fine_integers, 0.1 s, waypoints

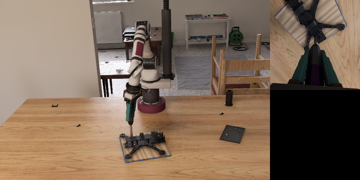R 420 -79 156, -8 -17 -98, 90 -44 0, 28. Camera 1703 94 830, -92 -10 -38, -9 99 -6
41982,-7887,15645,25737,16046,-2425,2789

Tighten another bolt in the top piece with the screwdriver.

41987,-7934,15420,25847,16053,-2246,0
